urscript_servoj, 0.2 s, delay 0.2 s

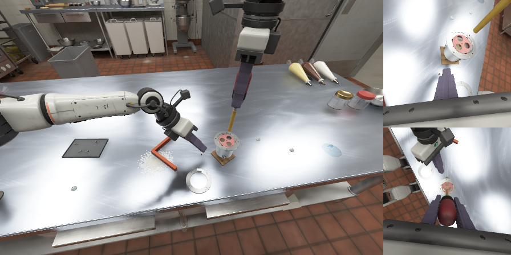R joints 122 25 -104 81 -62 95 -15, 490 -127 273, 0 0 -100, 93 -38 -1, 36. L joints 86 28 -99 92 -74 48 9, 478 -40 65, 0 -58 -81, -72 -56 40, 0. Torso joints 287. Base. Head 0 45. Camera 152 0 499, 71 0 -71, 0 -100 0
servoj([2.1220, 0.4443, -1.8207, 1.4190, -1.0809, 1.6499, -0.2535]) # right
rq_move(184) # right
servoj([1.5063, 0.4876, -1.7236, 1.6039, -1.2922, 0.8454, 0.1611]) # left
rq_move(255) # left
set_torso([0.287])
set_base([0.000, 0.000, 0.0000])
set_head([-0.0011, 0.7861])

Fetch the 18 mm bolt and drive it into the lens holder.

servoj([2.1232, 0.4425, -1.8198, 1.4173, -1.0804, 1.6513, -0.2527]) # right
rq_move(204) # right
servoj([1.6829, 0.2279, -1.8657, 1.4816, -1.3321, 1.0805, 0.7352]) # left
set_head([0.0005, 0.7861])
